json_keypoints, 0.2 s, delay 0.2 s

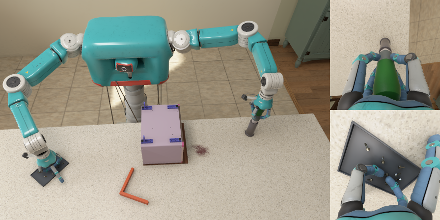R 541 -361 2, 1 0 -100, -64 77 0, 9, tips 0 -11 111, 96 0 108, 0 11 111, -96 0 108. L 391 616 156, 0 0 -100, -81 -59 0, 30, tips 0 24 122, 22 0 123, 0 -19 122, -22 0 123. Base. Camera 1139 148 1088, -65 2 -76, 5 100 -1
{"right": {"points": [539.8, -361.0, 122.3, 549.9, -372.1, 2.3, 531.2, -349.6, 2.2], "thumb": [0.0, -11.5, 111.1], "index": [96.1, 0.0, 108.2], "middle": [0.0, 11.2, 110.9], "ring": [-95.9, 0.0, 108.4]}, "left": {"points": [391.0, 615.8, 275.7, 370.5, 601.7, 155.7, 410.8, 630.9, 155.7], "thumb": [0.0, 23.8, 122.2], "index": [21.6, 0.0, 122.9], "middle": [0.0, -19.4, 122.3], "ring": [-21.6, 0.0, 122.5]}, "base": [0.0, 0.0, 0.000]}

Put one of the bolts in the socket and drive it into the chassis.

{"right": {"points": [539.3, -361.2, 119.1, 546.5, -368.9, -0.8, 533.5, -353.2, -0.9], "thumb": [0.0, -5.1, 111.4], "index": [96.2, 0.0, 108.1], "middle": [0.0, 5.1, 111.3], "ring": [-96.1, 0.0, 108.1]}, "left": {"points": [390.9, 615.7, 276.6, 376.4, 606.2, 156.6, 404.7, 626.6, 156.6], "thumb": [0.0, -3.7, 105.4], "index": [-18.4, 0.0, 93.0], "middle": [0.0, 17.6, 93.4], "ring": [17.4, 0.0, 93.6]}}
